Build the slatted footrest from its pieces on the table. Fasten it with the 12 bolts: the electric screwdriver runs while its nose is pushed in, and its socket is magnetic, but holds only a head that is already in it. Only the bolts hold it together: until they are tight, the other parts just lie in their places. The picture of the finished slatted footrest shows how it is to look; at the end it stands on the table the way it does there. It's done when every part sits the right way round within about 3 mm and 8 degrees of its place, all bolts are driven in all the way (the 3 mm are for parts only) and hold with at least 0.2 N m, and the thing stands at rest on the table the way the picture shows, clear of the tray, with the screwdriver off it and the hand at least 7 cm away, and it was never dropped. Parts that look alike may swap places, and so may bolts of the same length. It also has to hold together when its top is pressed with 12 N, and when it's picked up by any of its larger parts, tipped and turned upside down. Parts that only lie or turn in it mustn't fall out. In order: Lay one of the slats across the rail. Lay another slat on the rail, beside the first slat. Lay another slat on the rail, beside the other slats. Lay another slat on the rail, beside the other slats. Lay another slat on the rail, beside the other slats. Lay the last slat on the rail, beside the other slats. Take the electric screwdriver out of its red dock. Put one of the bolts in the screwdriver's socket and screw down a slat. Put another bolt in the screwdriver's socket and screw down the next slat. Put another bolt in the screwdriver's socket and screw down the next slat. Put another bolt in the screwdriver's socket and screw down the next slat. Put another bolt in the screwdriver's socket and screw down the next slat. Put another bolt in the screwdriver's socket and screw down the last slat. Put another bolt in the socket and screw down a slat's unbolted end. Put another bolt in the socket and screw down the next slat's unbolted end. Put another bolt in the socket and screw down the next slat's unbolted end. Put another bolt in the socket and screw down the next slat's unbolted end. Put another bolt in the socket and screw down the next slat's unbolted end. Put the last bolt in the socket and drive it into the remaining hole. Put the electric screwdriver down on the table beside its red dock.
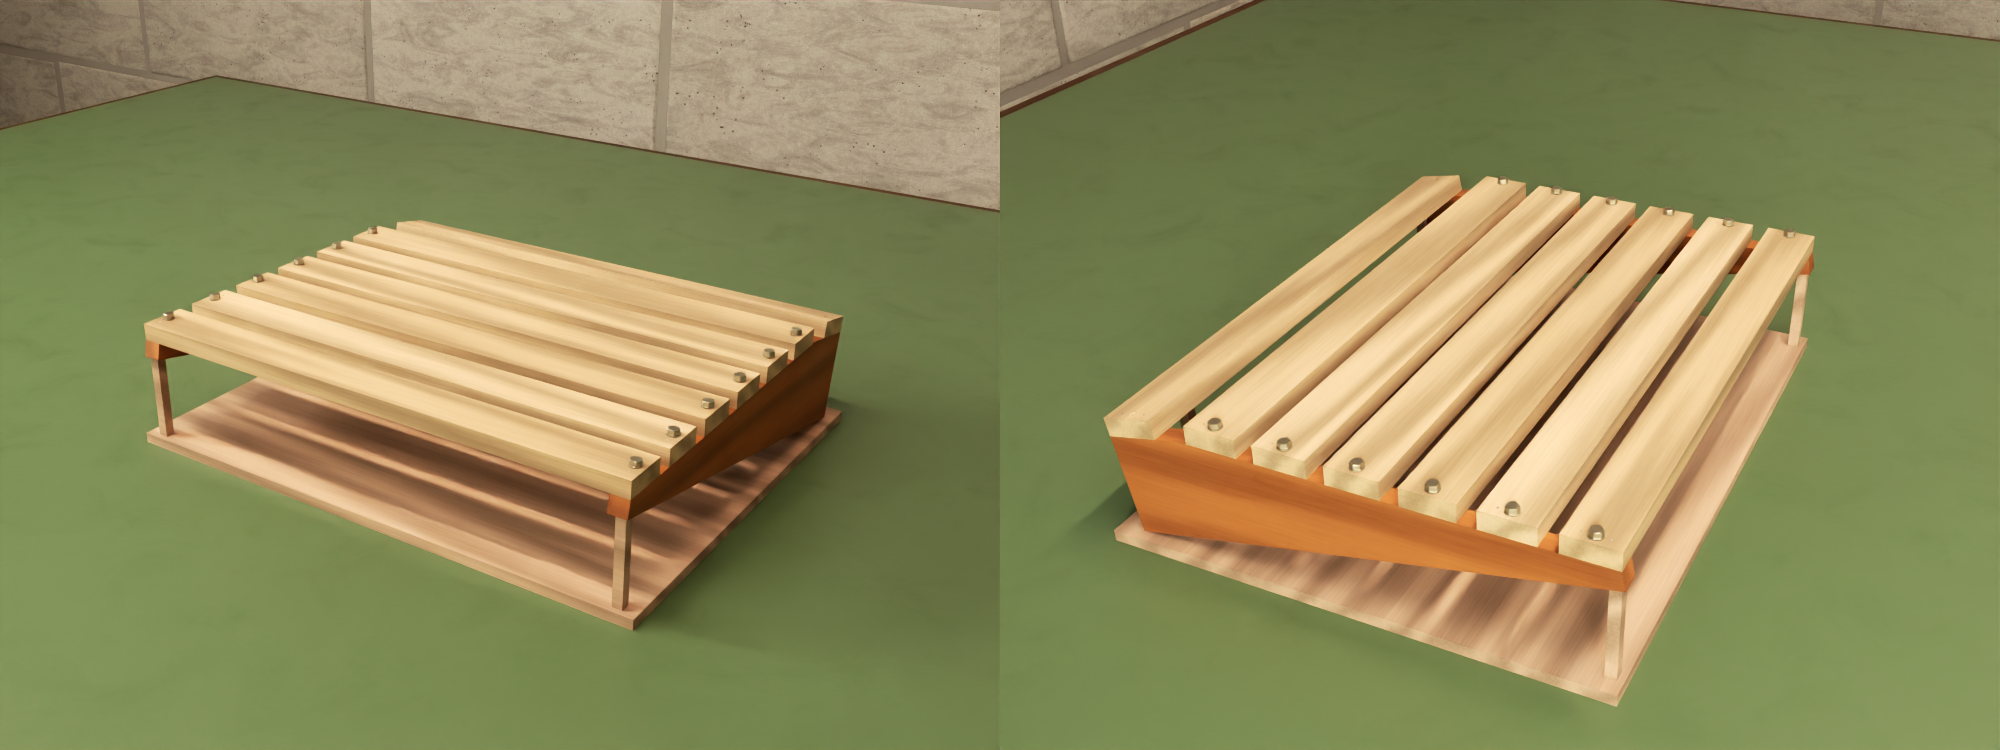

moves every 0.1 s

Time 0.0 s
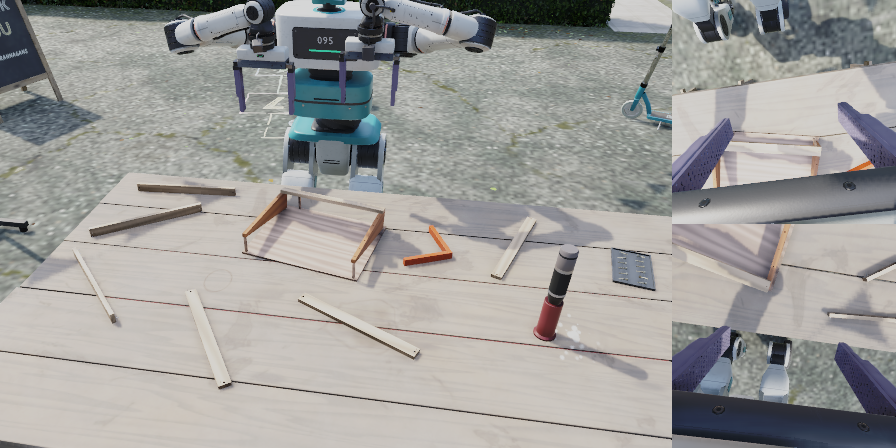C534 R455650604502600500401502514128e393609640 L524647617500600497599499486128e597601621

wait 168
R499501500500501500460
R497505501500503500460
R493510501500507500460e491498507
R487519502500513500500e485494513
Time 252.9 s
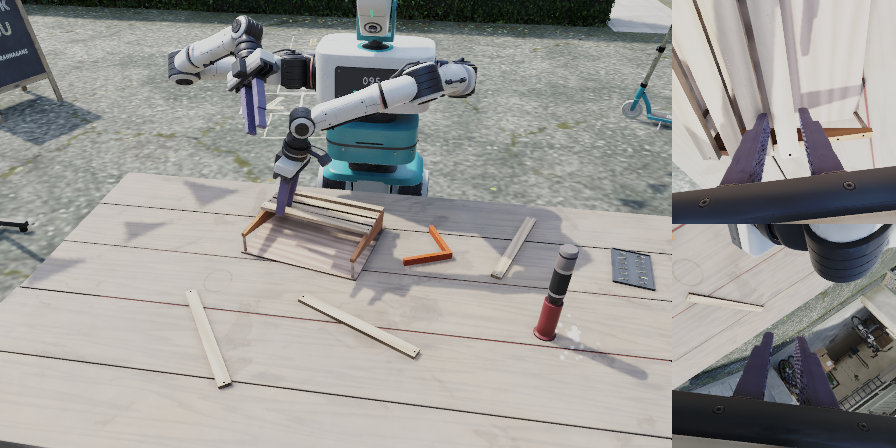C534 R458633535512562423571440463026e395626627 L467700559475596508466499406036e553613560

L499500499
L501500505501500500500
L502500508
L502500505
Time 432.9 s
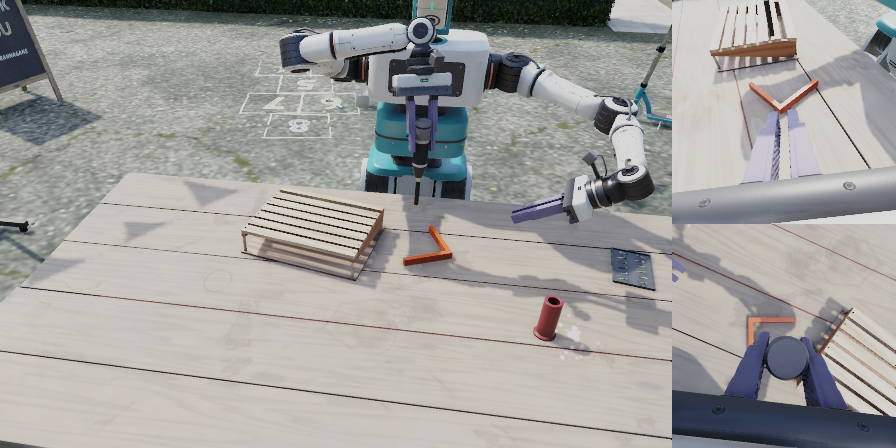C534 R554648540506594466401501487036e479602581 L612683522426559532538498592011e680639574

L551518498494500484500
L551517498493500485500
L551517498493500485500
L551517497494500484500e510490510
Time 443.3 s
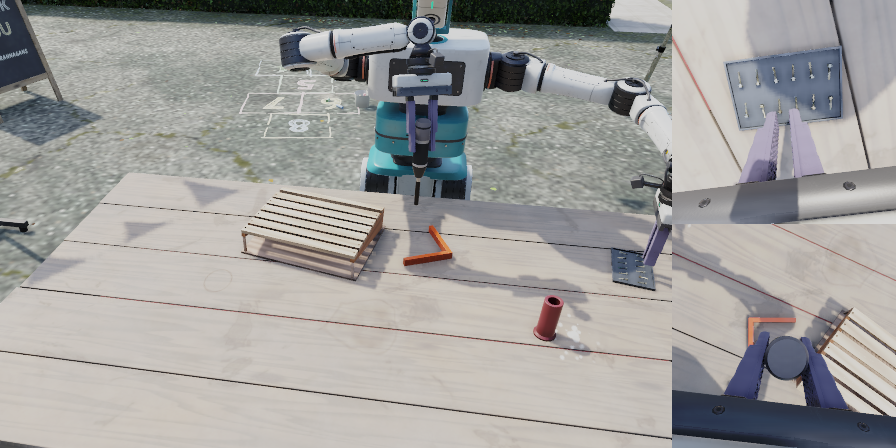C534 R554648540506594466401501487036e479601581 L696711516503600500532499595015e694633591

L485513488500494500497
L487513489500495500500e492501488
L493511493
L497508497499499500500
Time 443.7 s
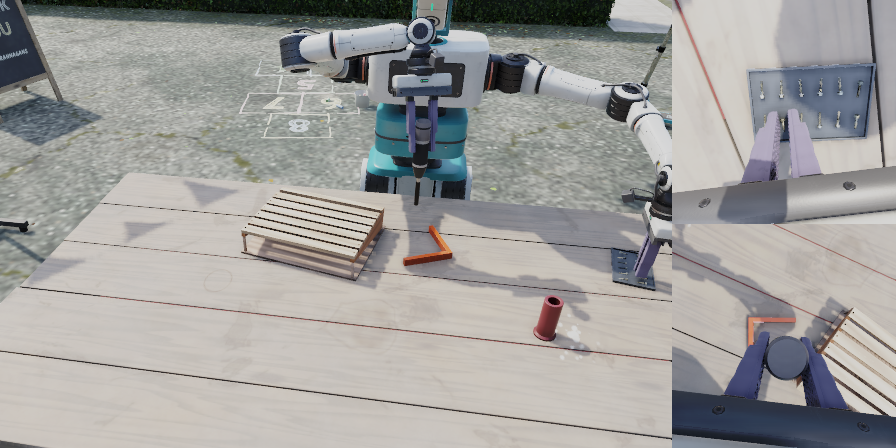C534 R554648540506594466401502487036e479602581 L691717512503600501525499597012e691635585

L500505500
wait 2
L500500500
hold
L500501500
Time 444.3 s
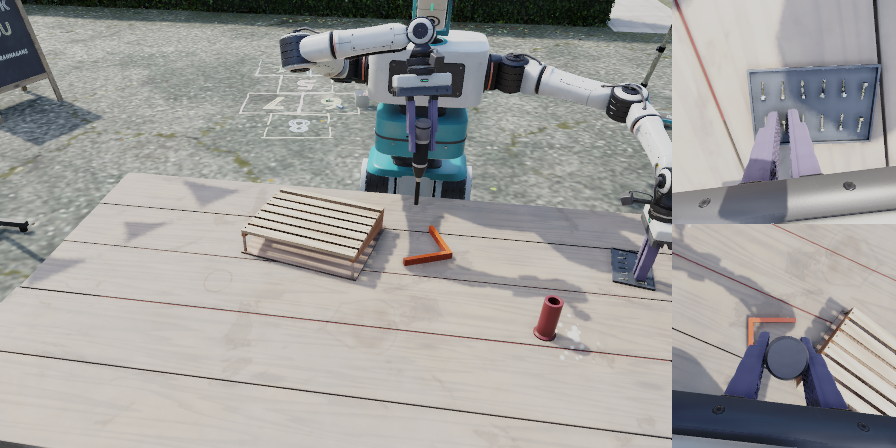C534 R554648540506594466401501487036e479602581 L691718512503600500525500597012e691635585

L500503500
L500504500
L500503500
hold
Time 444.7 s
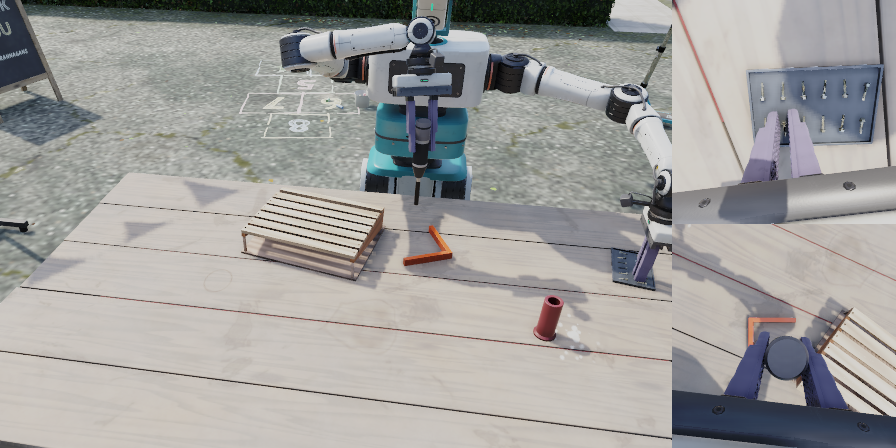C534 R554648540506594466401502487036e479602581 L691719511503600500525499597012e691635585

L500501500500500500489
hold
hold
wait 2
L499500500
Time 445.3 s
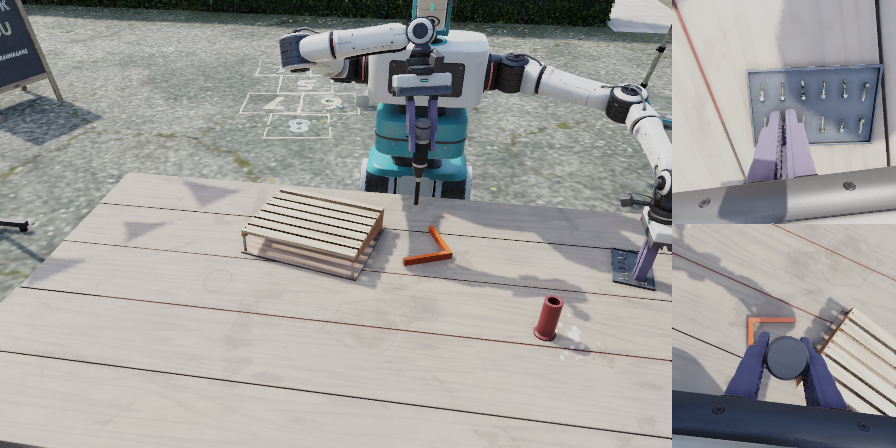C534 R554648540506594466401502487036e479602581 L691719512503600500525499597006e691635585

L498500500500500500514
L498500500500500500505
L499500500
hold
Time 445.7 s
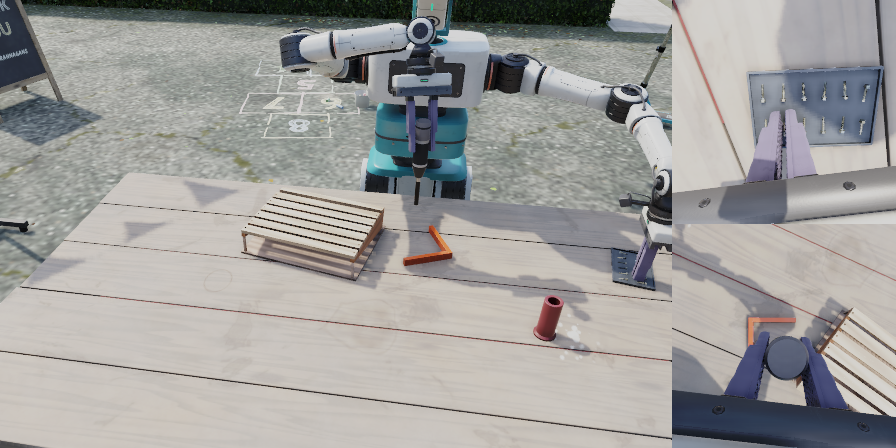C534 R554648540506594466401501487036e479602581 L690719512503600500525499597006e691635585

hold
hold
hold
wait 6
L500499500
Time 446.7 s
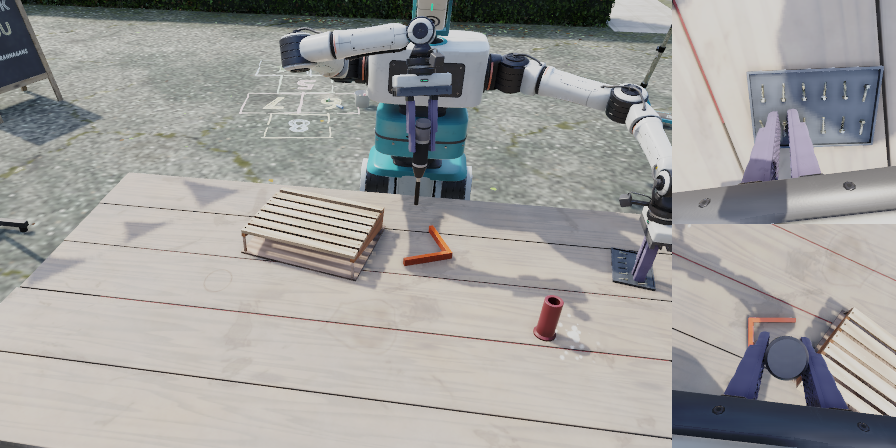C534 R554648540506594466401501487036e479602581 L690719512503600500525499597011e691635585

L501496500
L504493499
L509494498
L512498497
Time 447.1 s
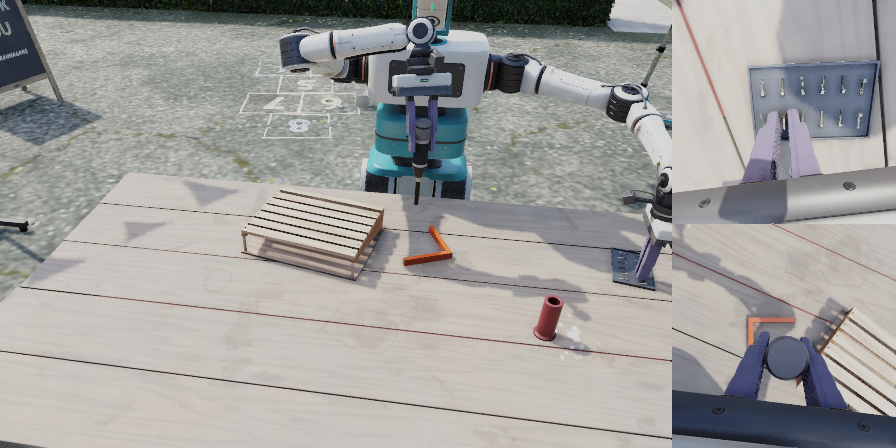C534 R554648540506594466401501487036e479602581 L692718511503600500525499597011e691635585

L509502497
L504504499
L502503500
L501501500
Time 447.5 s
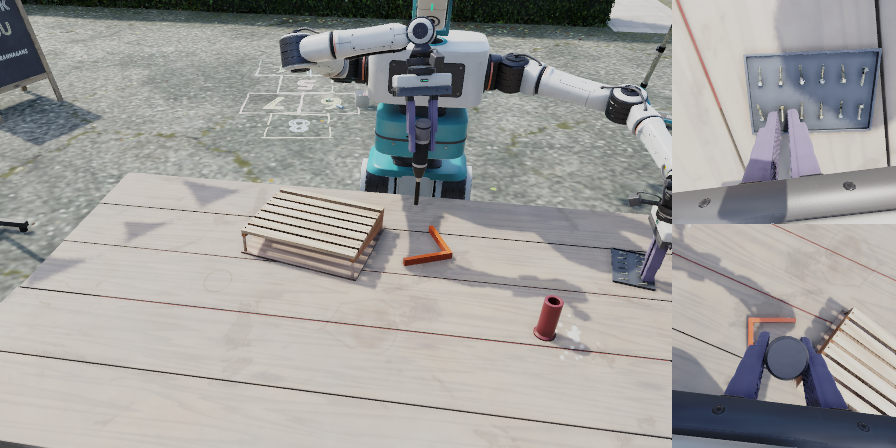C534 R554648540506594466401501487036e479602581 L695718510503600500525499597011e690636584

hold
hold
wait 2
L500501500
L500502500
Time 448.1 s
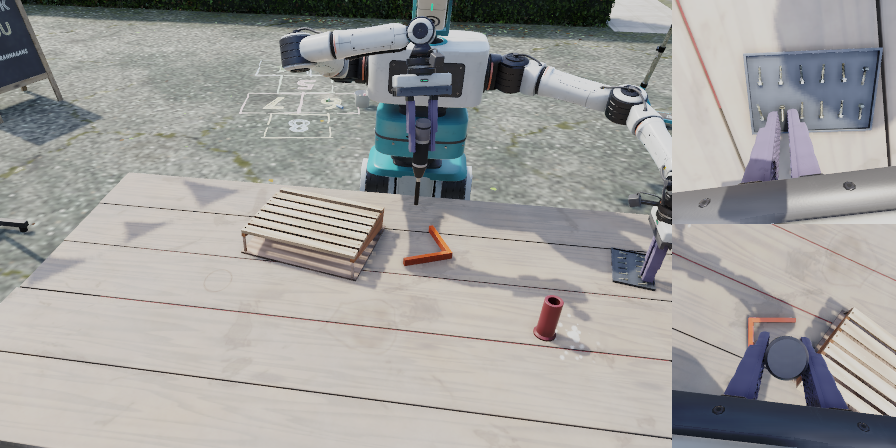C534 R554648540506594466401501487036e479602581 L695719510503600500525499597011e690636584

L500504500
L500504500
L500504500
L500506500
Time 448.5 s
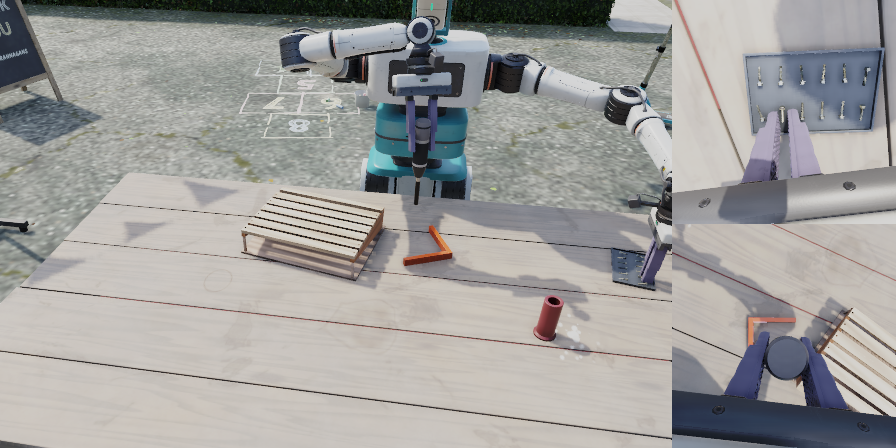C534 R554648540506594466401502487036e479602581 L695719510503600500525499597011e690636584

L500500500
hold
hold
hold
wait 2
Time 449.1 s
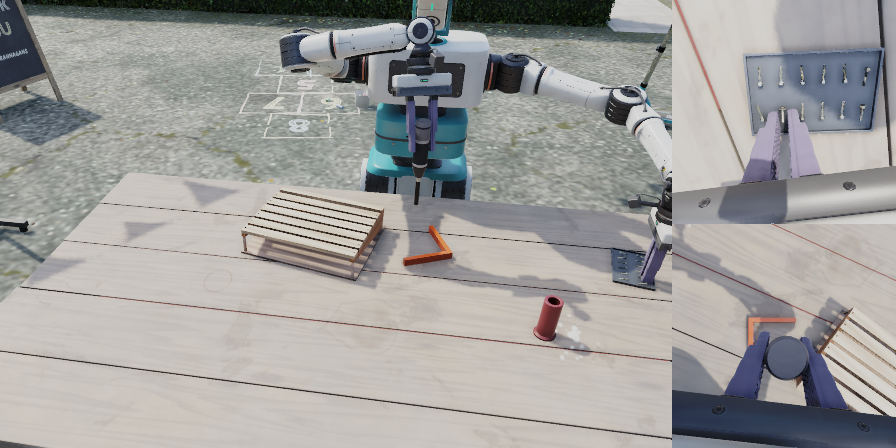C534 R554648540506594466401501487036e479602581 L695719510503600500525499597011e690636584

L500500500500500500489
hold
hold
hold
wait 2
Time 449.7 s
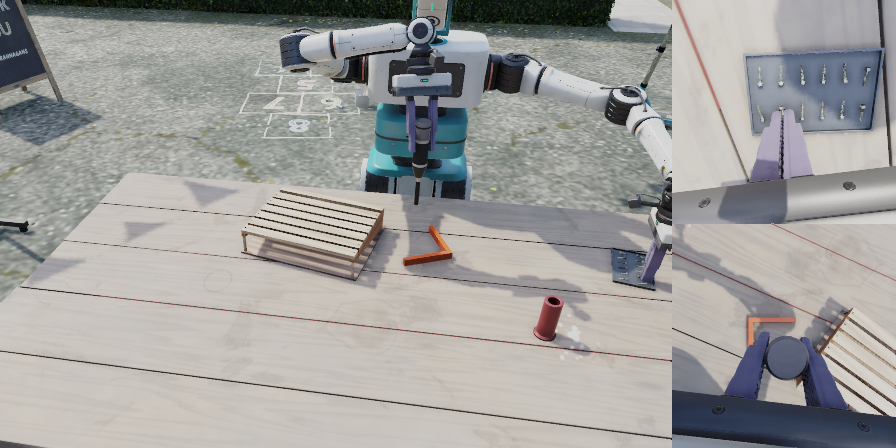C534 R554648540506594466401501487036e479602581 L695719510503600500525499597002e690636584

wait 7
L501499500
L501494500
L498486500
L492476502501500502500
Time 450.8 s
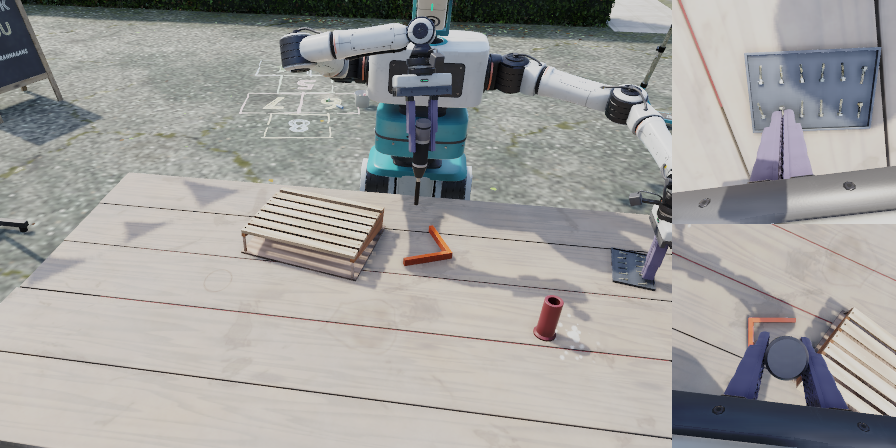C534 R554648540506594466401501487036e479602581 L695717510503600500525499597002e690635584

L482473505502499505500
L465480509502499510500
L452489512503499514500
L447494513504499515500
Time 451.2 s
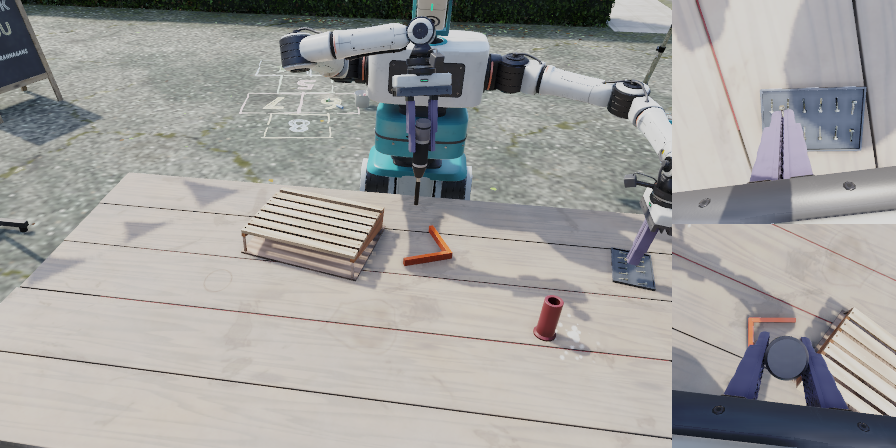C534 R554648540506594466401501487036e479602581 L681708514490599503523500597002e692633587

L445496513504499516500
L445497514504499517500
L446497513503499517500
L446497513503499516500
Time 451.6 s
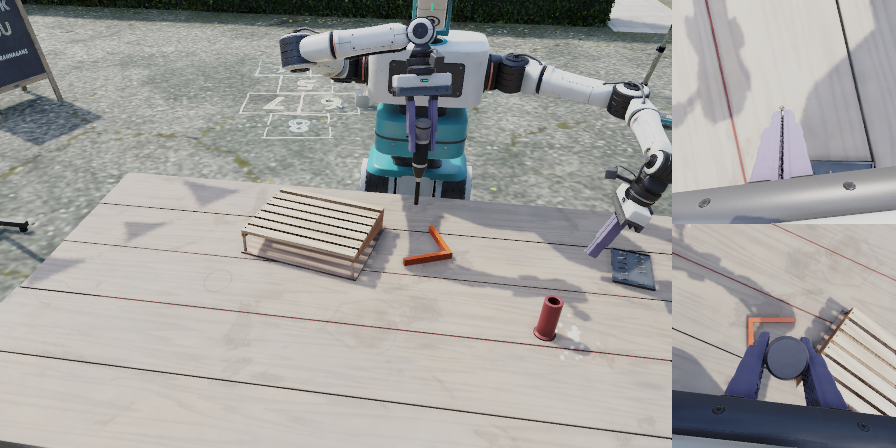C534 R554648540506594466401502487036e479602581 L658706519467594507522500598002e693635588

L445496513503499516500e501502501
L446496513504499516500
L446495513503499516500
L446495513503499516500
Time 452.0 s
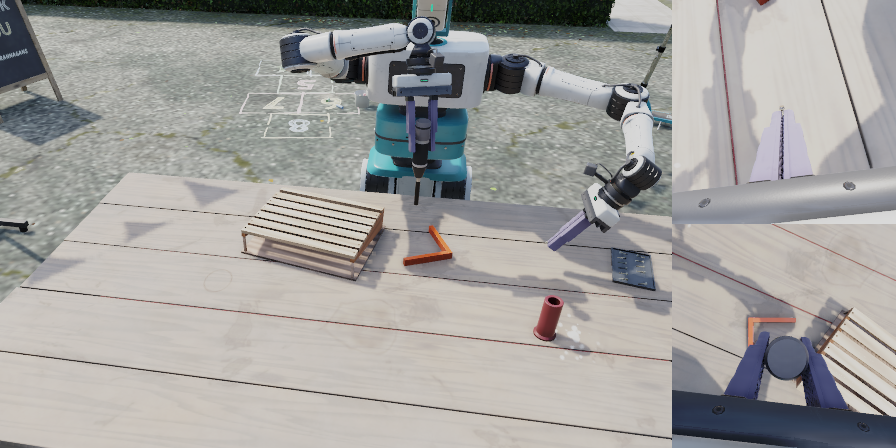C534 R554648540506594466401502487036e479602581 L634704524446584511521500598002e693636589

L446495513503499516500
L446495513503499517500
L447495513503499516500
L447495513503499516500e494508494
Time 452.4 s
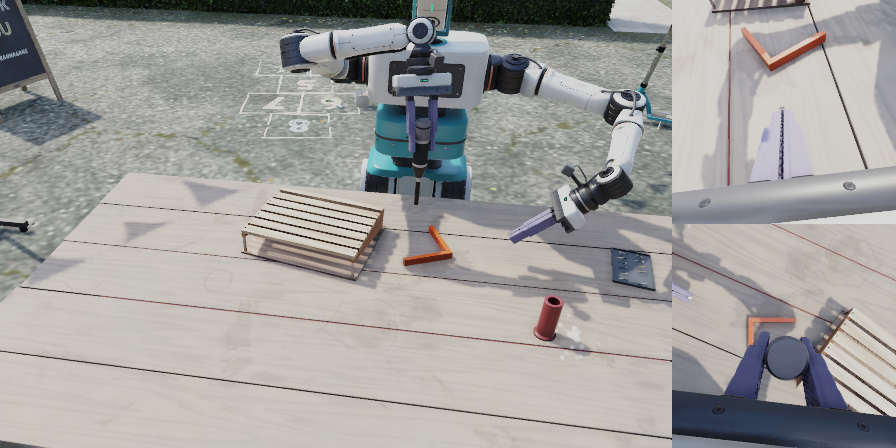C534 R554648540506594466401501487036e479602581 L611702530428568514519500598002e692641588

L446494513503499516500
L447495513503499516500
L448495513503499516500
L448494512504498516500
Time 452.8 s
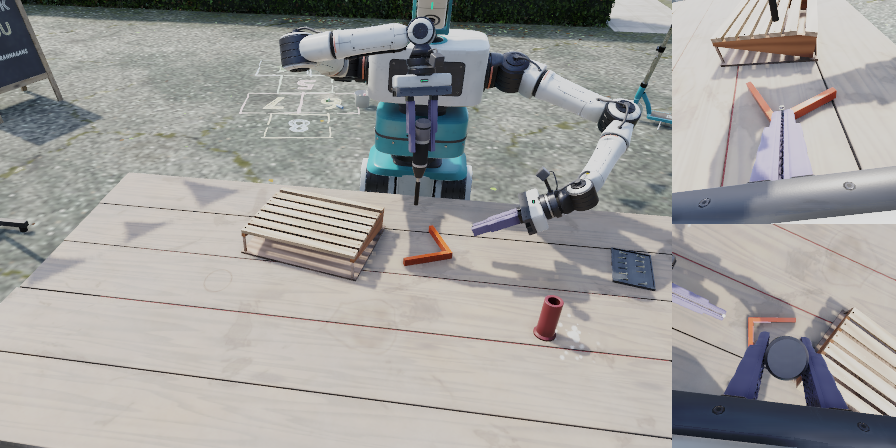C534 R554648540506594466401501487036e479601581 L588700535414548516518500598002e688647584

L449494512504498515500
L449494512503499515500e484523490
L451493512502499515500
L456494511503499514500
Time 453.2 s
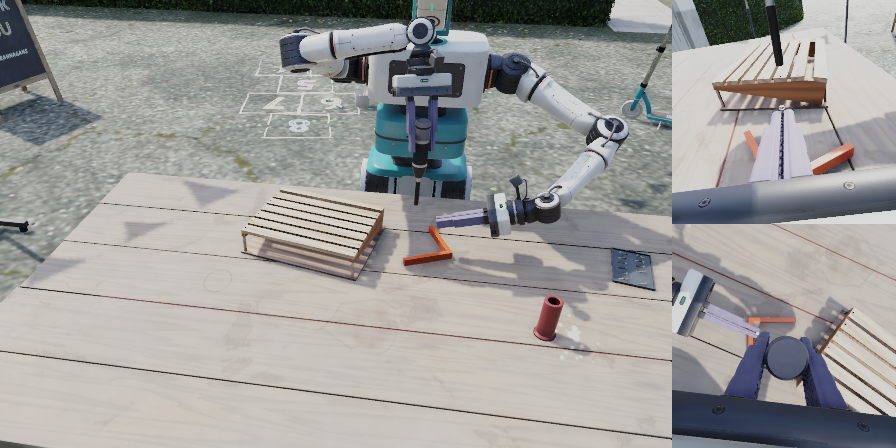C534 R554648540506594466401501487036e479602581 L568698540406529516517499599002e681657580

L464494509502499512500
L475497506501499508500
L486499503501499504500
L495499501
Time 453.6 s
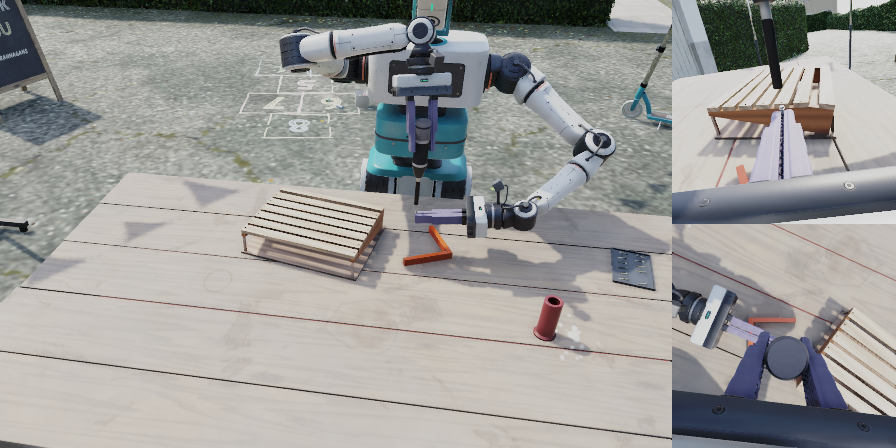C534 R554648540506594466401501487036e479602581 L554696543402514516516499599002e675665579

hold
hold
hold
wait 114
R500501500
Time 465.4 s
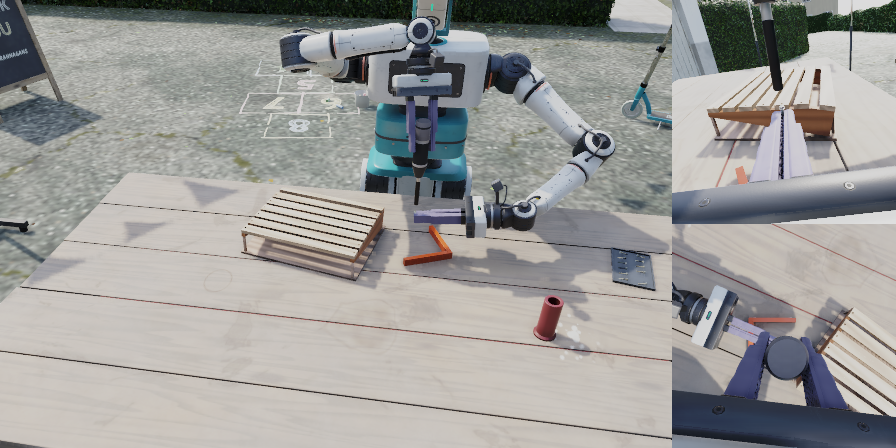C534 R554648540506594466401501487036e479602581 L554696543402514515515498599002e675665579

R500506501
R500510501
R500510501
R501508501
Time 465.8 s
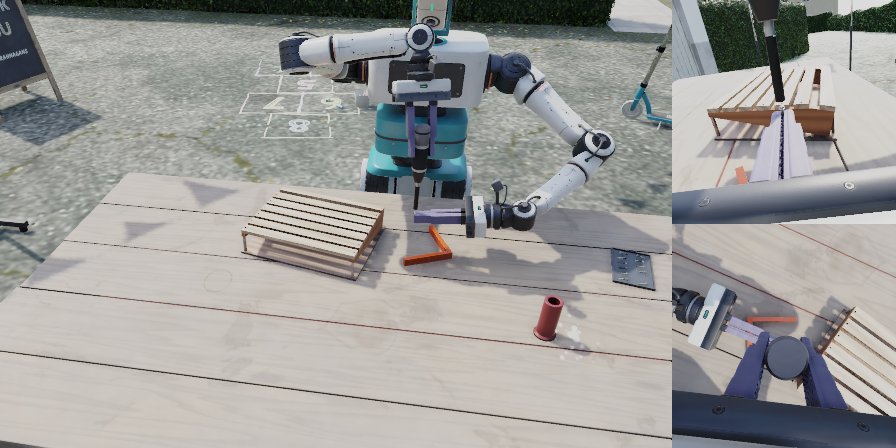C534 R554652540506594466401501487036e479604581 L554696543402514515515498599002e675665579

R501505500
R500503500
R499502501
R500501502
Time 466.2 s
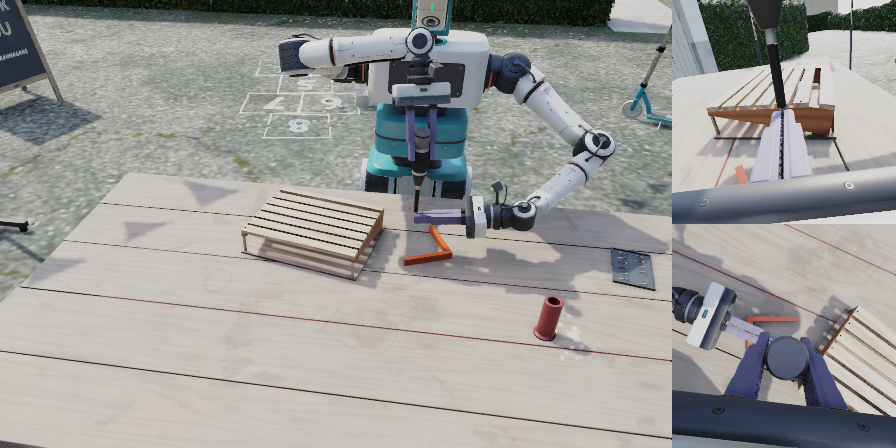C534 R554653540506594466401502487036e478605581 L554696543402514515515498599002e675665579

R501501501
R502502501
hold
R499503501 L499497500
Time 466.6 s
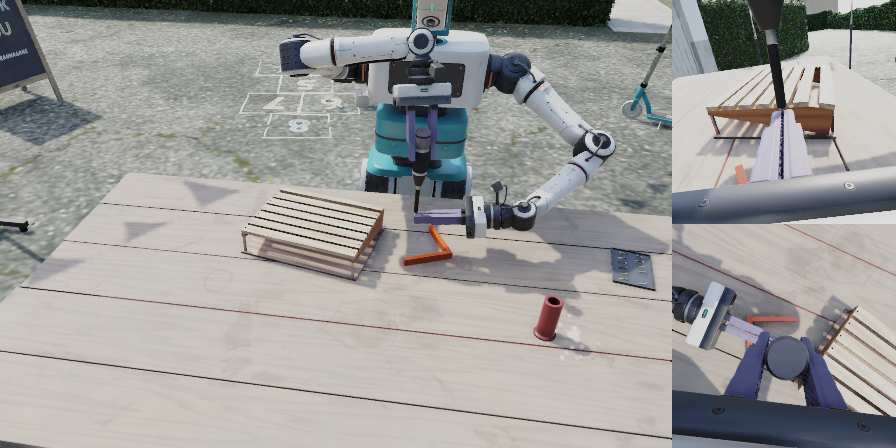C534 R555654540505594465401501487036e479604581 L554697543402515515515498599002e675665579

R498505501
R499506500
R501506499
L500497500500500502500
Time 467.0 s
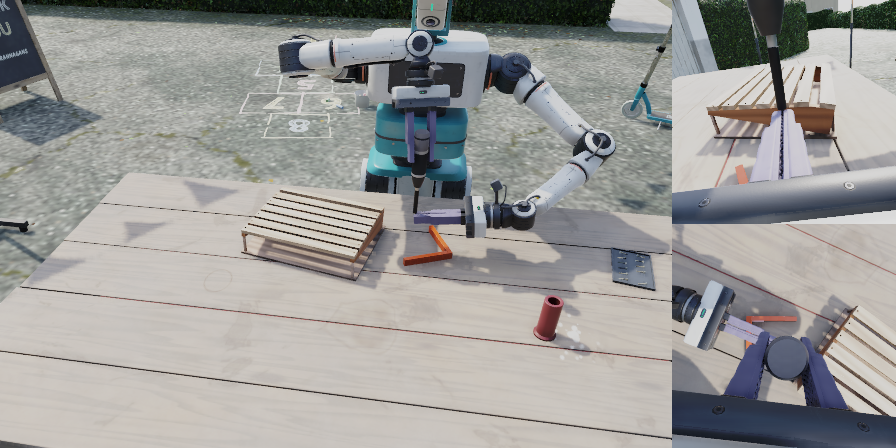C534 R554655540505594465401501487036e478605580 L554696543402515515515498599002e675665579

R500503499
hold
R500503499
R501502499
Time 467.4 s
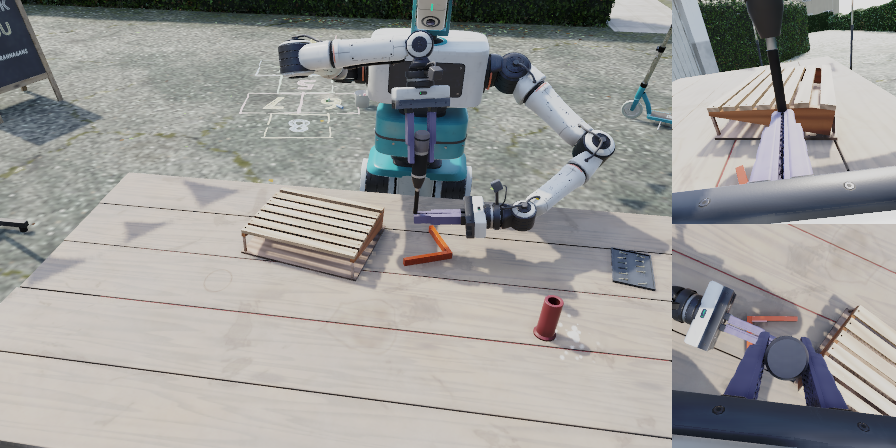C534 R554655540506594466401502487036e478605580 L554696543402514515515499599002e675665579

hold
R500500500
R499498501
R500497501
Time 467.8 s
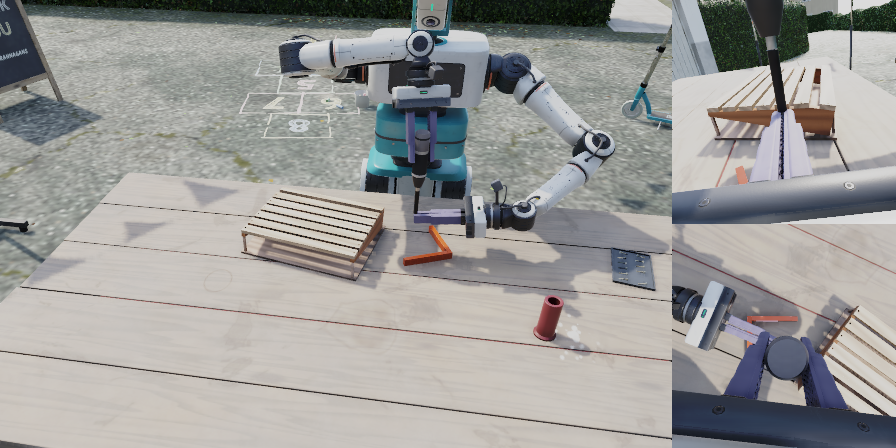C534 R555655540506594466401501487036e478605580 L554696543402514515515499599002e675665579

hold
R500500500
hold
hold
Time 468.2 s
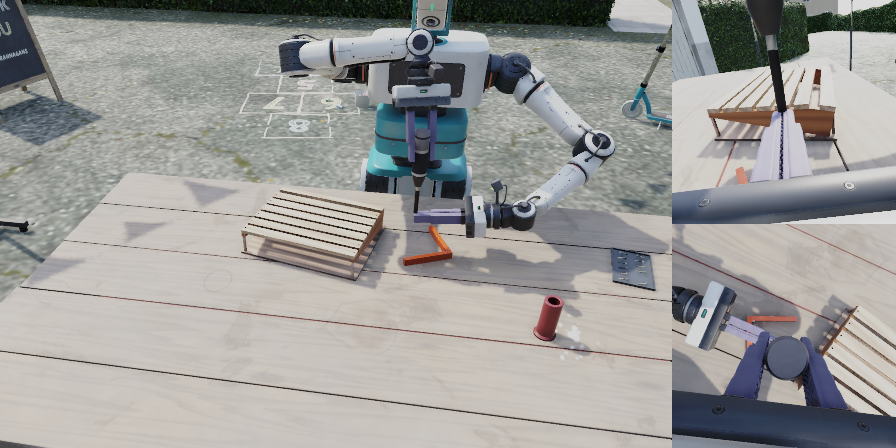C534 R554654540506594466401501487036e478605581 L553696543402514515515499599001e675665579

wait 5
L500500500500500500515
L500500500500500500509
hold
hold
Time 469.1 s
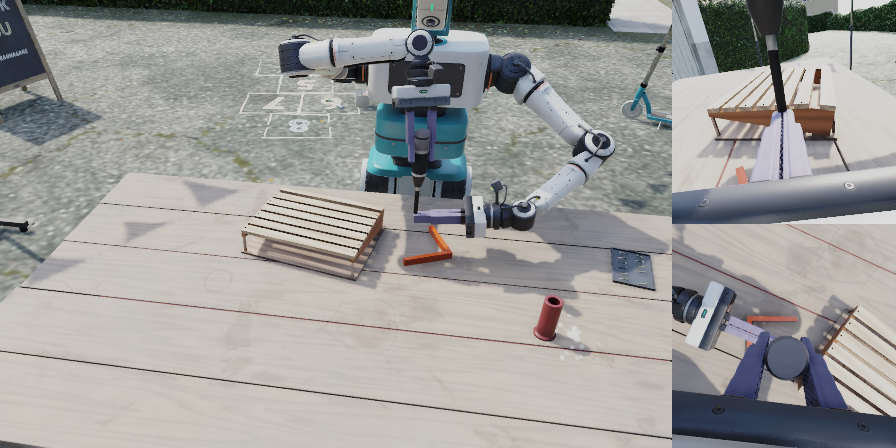C534 R554654540506594466401502487036e478605581 L553696543402514515515499599001e675665579

hold
hold
L501500500
R500494500 L505500500
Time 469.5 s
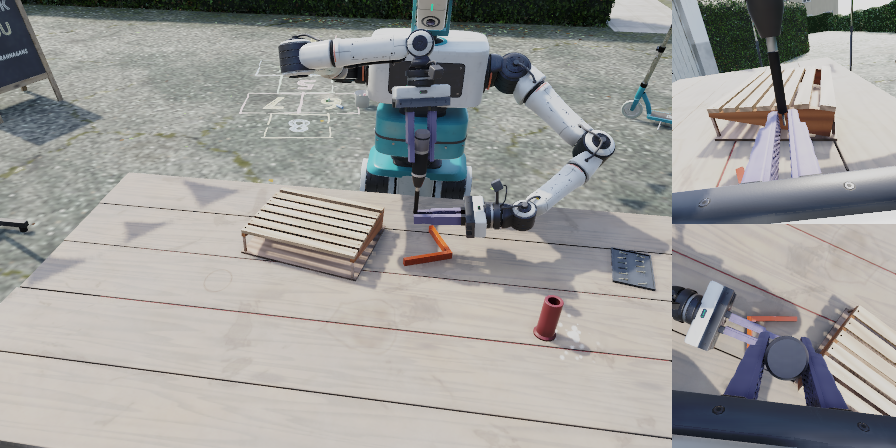C534 R554654540506594466401502487036e478605580 L554696543402514515515499599011e675665579

R499489501 L511499499
R492483504 L522500496502499498500
R483481507500502500500 L531500493506498495500e517482506
R469487512500503500500 L540501489512496489500
